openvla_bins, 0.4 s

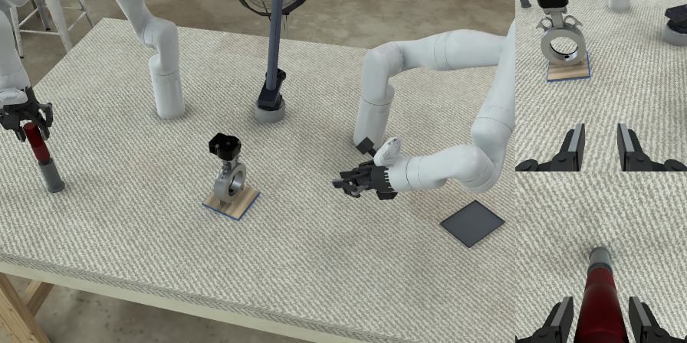R -578 -99 1219, 0 73 69, -99 8 -9, 50. L 210 18 1136, -63 7 77, 61 -56 56, 30. Camera 989, 0 -71 -70

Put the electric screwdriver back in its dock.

128 126 126 128 128 128 150 128 128 128 128 128 128 90
